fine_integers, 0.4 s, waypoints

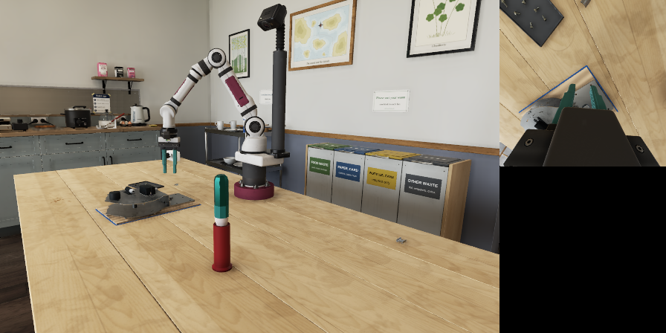R 292 -195 108, 3 0 -100, -81 58 -2, 29. Camera 809 1027 377, -60 -78 -19, -80 61 1
29165,-19488,10849,-14243,27696,-156,2875

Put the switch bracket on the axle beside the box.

23386,-26760,8520,-20730,23938,-904,2875
